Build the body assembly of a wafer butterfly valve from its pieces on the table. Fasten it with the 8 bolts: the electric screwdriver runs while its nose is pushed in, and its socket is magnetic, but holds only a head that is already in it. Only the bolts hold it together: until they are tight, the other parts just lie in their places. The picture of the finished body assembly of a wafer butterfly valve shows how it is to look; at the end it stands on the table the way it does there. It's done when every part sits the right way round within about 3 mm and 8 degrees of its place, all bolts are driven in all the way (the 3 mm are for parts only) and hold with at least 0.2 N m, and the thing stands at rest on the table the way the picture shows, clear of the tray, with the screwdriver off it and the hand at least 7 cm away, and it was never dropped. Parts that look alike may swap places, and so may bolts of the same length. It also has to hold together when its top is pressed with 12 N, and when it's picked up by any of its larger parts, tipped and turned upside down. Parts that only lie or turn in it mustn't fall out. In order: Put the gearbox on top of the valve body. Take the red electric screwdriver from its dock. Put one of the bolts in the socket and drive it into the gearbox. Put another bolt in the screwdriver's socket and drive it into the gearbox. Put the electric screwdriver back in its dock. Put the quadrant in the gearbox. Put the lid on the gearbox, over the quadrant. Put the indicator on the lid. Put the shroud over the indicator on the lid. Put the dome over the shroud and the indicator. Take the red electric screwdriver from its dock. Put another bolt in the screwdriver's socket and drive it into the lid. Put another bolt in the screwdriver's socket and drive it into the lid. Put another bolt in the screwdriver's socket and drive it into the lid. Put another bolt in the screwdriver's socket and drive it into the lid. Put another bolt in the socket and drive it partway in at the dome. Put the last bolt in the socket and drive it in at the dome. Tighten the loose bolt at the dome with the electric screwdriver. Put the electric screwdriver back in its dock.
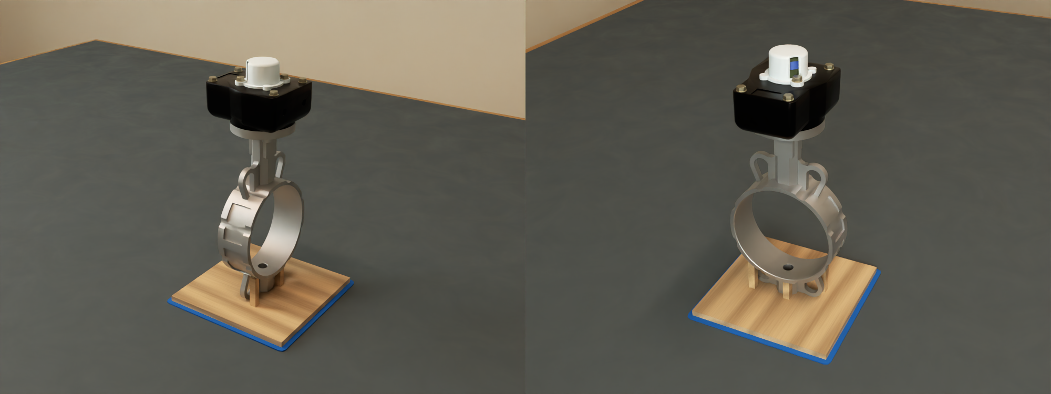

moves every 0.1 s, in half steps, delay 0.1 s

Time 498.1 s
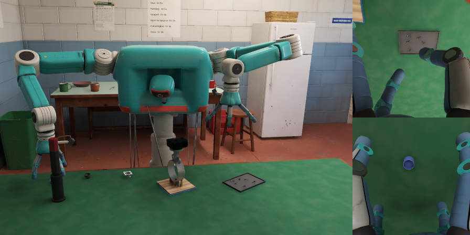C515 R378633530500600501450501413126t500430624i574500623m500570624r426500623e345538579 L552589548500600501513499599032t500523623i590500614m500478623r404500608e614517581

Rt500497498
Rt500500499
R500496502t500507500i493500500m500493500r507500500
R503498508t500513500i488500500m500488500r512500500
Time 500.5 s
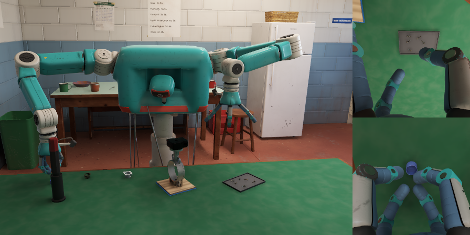C515 R379636531500600501450501413018t500480620i511500618m500511618r489500618e345539579 L552589548500600501513499599032t500523623i590500614m500478623r404500608e614517581

Rt500496503i512500505m500512505r488500505
Rt500497503
hold
Rt500500501
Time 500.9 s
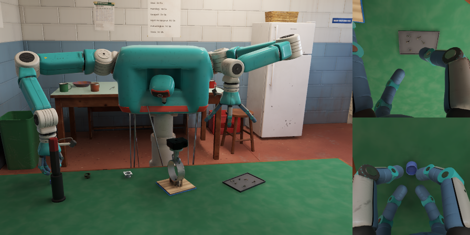C515 R379636531500600501450501413029t500477622i519500622m500519622r481500622e345539579 L552589548500600501513499599032t500523623i590500614m500478623r404500608e614517581

hold
hold
hold
hold
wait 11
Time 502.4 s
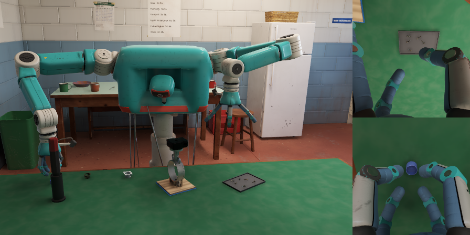C515 R379636531500600501450501413032t500477623i522500623m500522623r478500623e345539579 L552589548500600501513499599032t500523623i590500614m500478623r404500608e614517581

R498504500
R498518500500502498500
R498528500e506514491
R498532500
R500530502498500500500
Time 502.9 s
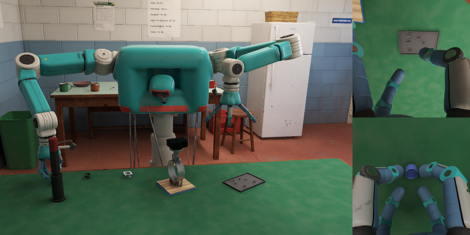C515 R379639531501600501449501414032t500477623i522500623m500522623r478500623e345541578 L552589548500600501513499599032t500523623i590500614m500478623r404500608e614517580

R498526502
R498514500
hold
R500498500
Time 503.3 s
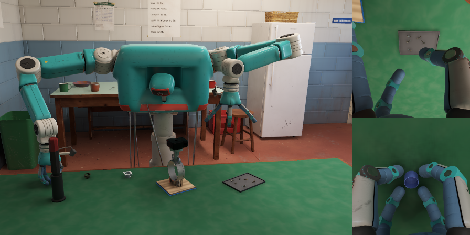C515 R378645531501600500449501414032t500477623i522500623m500522623r478500623e346545576 L552589548500600501513499599032t500523623i590500614m500478623r404500608e614516580

hold
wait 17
Rt500505500i495500500m500495500r505500500
hold
Rt500505500i495500500m500495500
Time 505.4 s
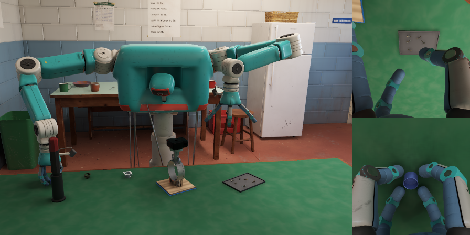C515 R378646531501600500449501414031t500478623i522500623m500522623r478500623e347545576 L552589548500600501513499599032t500523623i590500614m500478623r404500608e614516580

Rt500505500i495500500m500495500r505500500
Rt500501499i497500499m500497499r503500499
Rt500502499i496500498m500496498r504500498
Rt500502499i496500498m500496498
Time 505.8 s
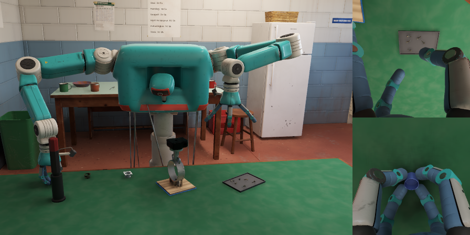C515 R378646531501600500449501414019t500484623i516500623m500516623r484500623e347545576 L552589548500600501513499599032t500523623i590500614m500478623r404500608e614516580

Ri497500499m500497499r503500499
hold
hold
hold
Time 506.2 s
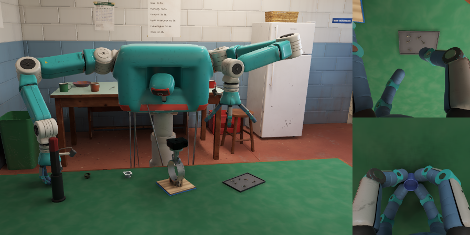C515 R378646531501600500449501414017t500485622i515500622m500515622r485500622e347545576 L552589548500600501513499599032t500523623i590500614m500478623r404500608e614516580

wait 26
Rr502501499
Ri497501499r502501499
Ri497501499r502501499
Rr502501499
Ri498501499r502501499
Ri498501499r502501499
Ri498501499r502501499
Ri498501499
Ri498501499r502501500
Ri497501499r502501500
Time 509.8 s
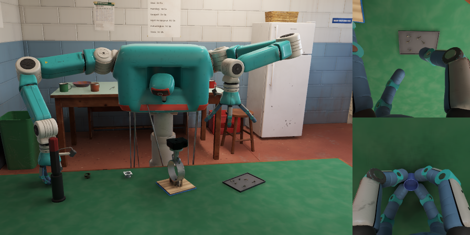C515 R378646531501600500449501414017t500485622i515500622m500515622r485500622e347545576 L552589548500600501513499599032t500523623i590500614m500478623r404500608e614516580

Ri497501499r502501499
Ri498501499r503501499
Ri498501499r503501499
Ri498501499r502501499
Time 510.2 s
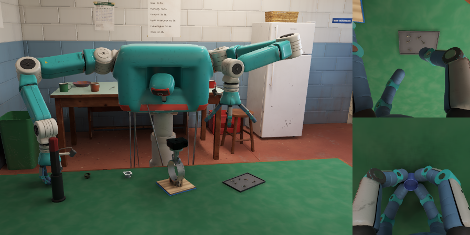C515 R378646531501600500449501414017t500485623i515500622m500515622r485500622e347545576 L552589548500600501513499599032t500523623i590500614m500478623r404500608e614516580

Ri498501499r502501499
Ri498501499r502501499
Ri498501499r502501499
Rt500501500i498501499r502501499
Ri498501499r502501499
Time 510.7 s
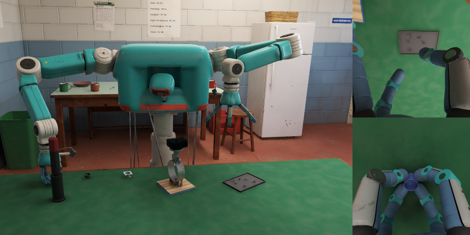C515 R378646531501600500449501414017t500485623i515500622m500515622r485500622e347545576 L552589548500600501513499599032t500523623i590500614m500478623r404500608e614516580

Ri498501499r502501499
Ri498501499r502501499
Ri498501499r502501499
Ri498501499r502501499
R500492502i498501499r502501499 L494496501498502502500
R500474502i498501499r502501499 L475496498493506507500
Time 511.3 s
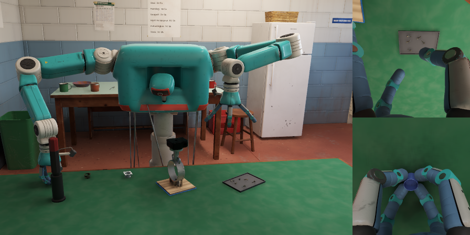C515 R378646531501600500449501414017t500485623i515500622m500515622r485500622e347545576 L552589548500600500513500599032t500523623i590500614m500478623r404500608e614516580

R504452501500500498500i498501499r502501499 L455496496490512514500
R519434503505500493500i498501499r502501499 L442494494487518519500
R539428503510500486500i498501499r502501499 L436492493484520523500
R566432505512500478500i498501499r502501499 L432492494484520523500
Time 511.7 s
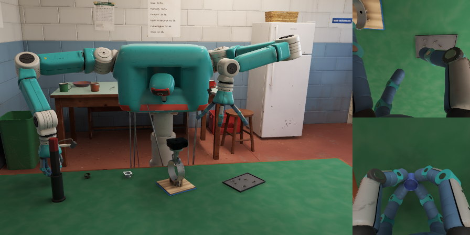C515 R383633531506600503449506414017t500485623i515500622m500515622r485500622e345539578 L539588547486599492524511596032t500523623i590500614m500478623r404500608e612519577

R587440507515500471500i498501499r502501499 L428492492484520523500
R592444506519500468500i498501499r502501499 L425494489484522523500e482514477
R591446508521498468500i498501499r502501499e514500477 L427494489484522523500
R591446508519498468500i498501499r502501499 L430494492484520523500
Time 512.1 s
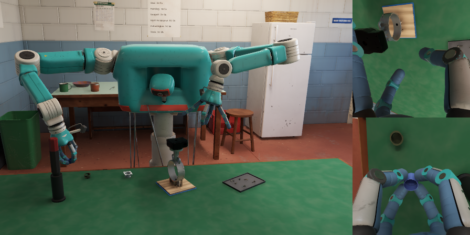C515 R400623532525596514452525416017t500485623i515500622m500515622r485500622e346538576 L525588544470594485535525590032t500523623i590500614m500478623r404500608e609521574

R592446504517500469500i498501499r502501499 L430494494484520523500
R593452508519500468500i498501499r502501499 L428496494484520523500
R592448506518500466500i498501499r502501499 L427492491482520525500
R593448508518500466500i498501499r502501499 L429492490484522525500
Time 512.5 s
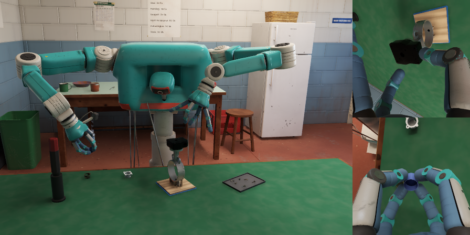C515 R420612534546584527461546420017t500485623i515500622m500515622r485500622e350539571 L509587542452586480542542580032t500523623i590500614m500478623r404500608e605525568

R593448508519500468500i498501499r502501499e523520470 L431494490484522523500
R592448506519500468500i498501500r502501500 L429494488484520523500
R590448504519500468500i498501500r502501500 L433494487484518523500
R589446509519500468500i498501499r502501499 L441490490485516519500
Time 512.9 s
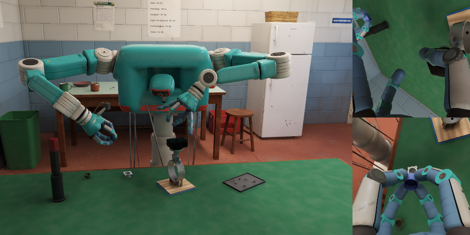C515 R441601535564567537475565428017t500485623i515500622m500515622r485500622e355544564 L494586540435573480545558568032t500523623i590500614m500478623r404500608e599534563

R582450516517500469500i498501499r502501499 L455496496490512514500
R568460514514500475500i498501499r502501499 L475496498495506507500
R548472510509500482500i498501499r502501499
R525484506505500491500t500502499i498501499r502501499
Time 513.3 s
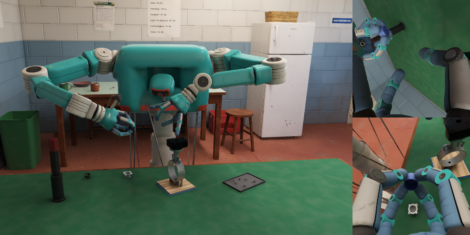C515 R457592538576548544489576436017t500485623i515500622m500515622r485500622e361551559 L485586538428566480544566561032t500523623i590500614m500478623r404500608e595539560

Ri498501499r502501499
Ri498501499r502501499
Ri498501499r502501499
Ri498501499r502501499
Ri498501499r502501499
Ri498501499r502501499
Ri498501499r502501499
